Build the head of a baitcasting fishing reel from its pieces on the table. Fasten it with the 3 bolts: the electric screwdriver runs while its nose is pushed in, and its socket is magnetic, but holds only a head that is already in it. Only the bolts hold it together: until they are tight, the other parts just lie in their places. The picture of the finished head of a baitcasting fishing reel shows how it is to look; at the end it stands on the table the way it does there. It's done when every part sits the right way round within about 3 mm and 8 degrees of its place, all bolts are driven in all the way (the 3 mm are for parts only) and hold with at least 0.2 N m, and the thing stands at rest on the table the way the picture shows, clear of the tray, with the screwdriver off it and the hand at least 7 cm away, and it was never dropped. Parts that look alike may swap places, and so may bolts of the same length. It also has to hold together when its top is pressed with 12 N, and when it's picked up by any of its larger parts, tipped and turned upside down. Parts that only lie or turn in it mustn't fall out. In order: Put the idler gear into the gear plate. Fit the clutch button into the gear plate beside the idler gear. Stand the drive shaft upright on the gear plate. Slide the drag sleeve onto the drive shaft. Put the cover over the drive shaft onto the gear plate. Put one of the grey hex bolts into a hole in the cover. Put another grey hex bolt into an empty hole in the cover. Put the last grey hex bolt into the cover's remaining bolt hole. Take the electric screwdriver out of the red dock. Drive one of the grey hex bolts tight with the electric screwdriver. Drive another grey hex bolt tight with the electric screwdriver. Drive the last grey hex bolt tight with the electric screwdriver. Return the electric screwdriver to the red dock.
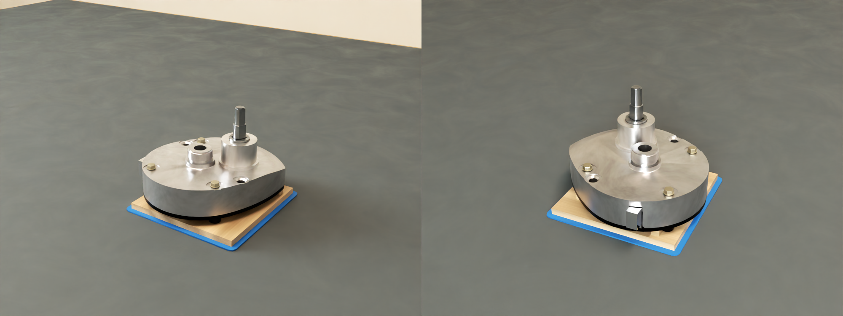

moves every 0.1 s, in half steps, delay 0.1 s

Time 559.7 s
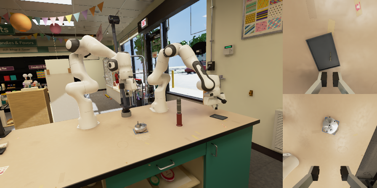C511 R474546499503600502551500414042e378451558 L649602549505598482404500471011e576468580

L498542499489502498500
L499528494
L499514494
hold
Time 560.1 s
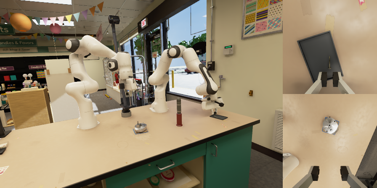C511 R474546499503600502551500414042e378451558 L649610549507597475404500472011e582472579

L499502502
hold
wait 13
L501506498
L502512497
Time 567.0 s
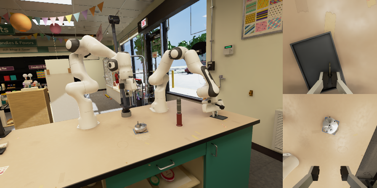C511 R474546499503600502551500414042e378451557 L649614548507597475404500472006e584475577

R493500471 L501474498
R486500449 L503452499
R482500433 L499434497501502498500
R480500419 L492418483502506494500
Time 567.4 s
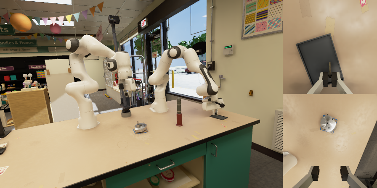C511 R472546491503600502551501414042e380451554 L649607548507597475404500472006e579469581

R479500409 L485412468502510489500
R477502405 L481412453503516485500
R477502408 L476416446504520483500
R479502416 L469422438503522481500
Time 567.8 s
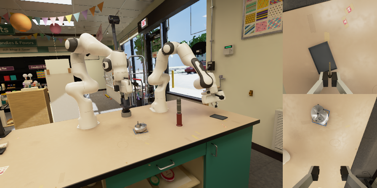C511 R467546471503600503551501414042e384451544 L646588540513596476402508481006e566460588

R483502431 L465424438503524478500
R489500452 L465426438504526476500
R495500472 L466428439503526478500
R498500489 L463430439503526478500
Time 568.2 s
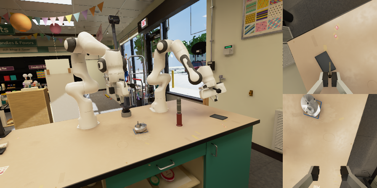C511 R464546458503600503551501414042e387451538 L639572527524594476403525499006e558455596

R499500497 L457432438504526476500
L451440433504528476500
L444448433504530476500
L436454433503532473500
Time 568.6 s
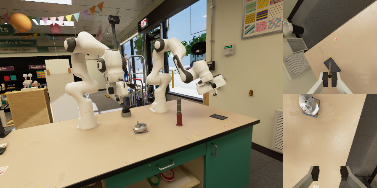C511 R464546457503600502551500414042e387451538 L630559513536589473411541518006e555453603

L432454436504532472500
L427458439506532473500
L428460442504532472500
L426468446504532472500
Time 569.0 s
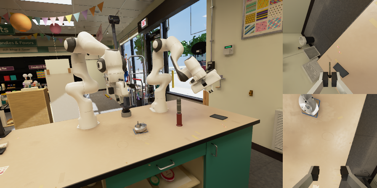C511 R464546457503600502551500414042e387451538 L615549500547582467428558539006e553452606

L423476446504532472500
L416486446506532473500
L410492452507532471500
L404494460506532470500
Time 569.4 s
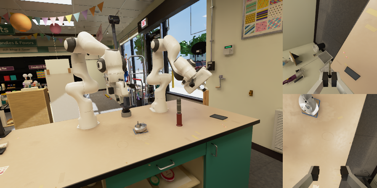C511 R464546457503600502551500414042e387451538 L601545490554573458450568554006e550452605

L401494468506534470500
L401496472506534470500
L400494477504532472500
L399496483504532472500
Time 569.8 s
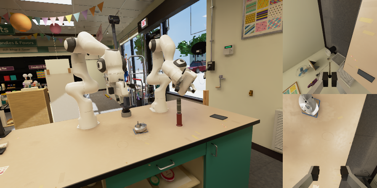C511 R464546457503600502551500414042e387451538 L577543481558561446485573567006e546452604

L395496488506534470500
L394500494507534468500
L392500500504534469500
L394502504504532469500
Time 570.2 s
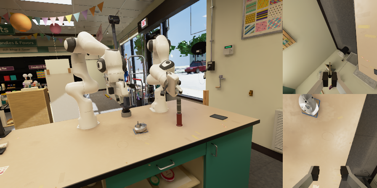C511 R464546457503600502551500414042e387451538 L555543479555551434519569569006e542451604

L397508506506532470500
L400522513506532470500
L403532522504532472500
L403538529504532472500
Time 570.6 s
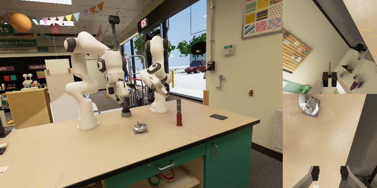C511 R464546457503600502551500414042e387451538 L533546481548541423550559563006e539452603

L406542536506532473500
L407546541506532470500
L413546543504532472500
L423550543504530472500
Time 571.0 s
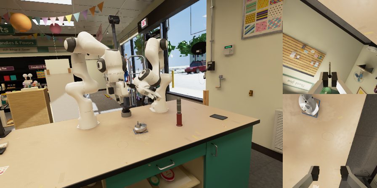C511 R464546457503600502551500414042e387451538 L513555488537535414575543550006e534452601

L433554542505528474500
L438562545505528474500
L441566549505528474500
L440568554505528474500
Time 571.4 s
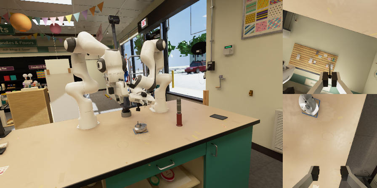C511 R464546457503600502551500414042e387451538 L498567498525532409591524533006e528455595

L441566552504526476500
L445566550503526478500e456522468
L453566545503522481500
L463566533503516485500
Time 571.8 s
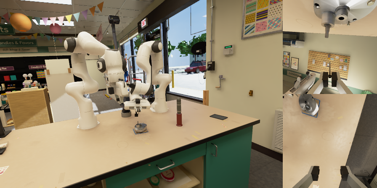C511 R464546457503600502551500414042e387451538 L487579507514532406598509517006e522458589

L474564521502510489500
L487556508
L496546502
L501530498502502501500
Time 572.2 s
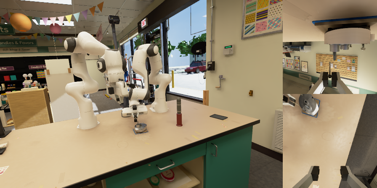C511 R464546457503600502551500414042e387451538 L481593512509532406600500509006e513465581

L500518500
hold
hold
hold
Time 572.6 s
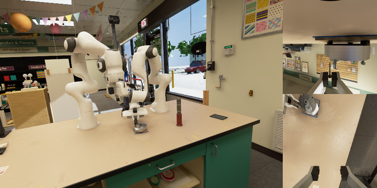C511 R464546457503600502551500414042e387451538 L481597512508533406600501508006e511468577

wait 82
L500502500
L501506503501500498500
L501510503
L501512503
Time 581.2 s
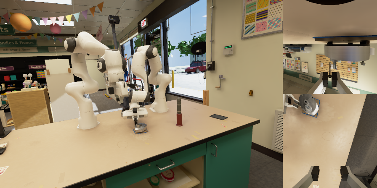C511 R464546457503600502551500414042e387451538 L482598512508533406600500508006e511468577

L499512502
L499508502
L500504500
L498504499
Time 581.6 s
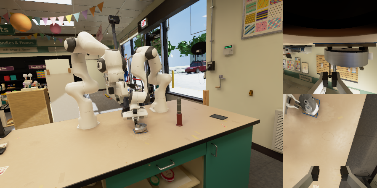C511 R464546457503600502551500414042e387451538 L481600513508533406600500508006e510470575

L498506499
L500506500
hold
hold
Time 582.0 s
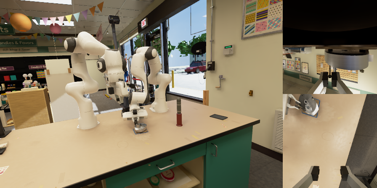C511 R464546457503600502551500414042e387451538 L481601513508533406600500508006e509470575

hold
hold
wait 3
L500502500
L500506500
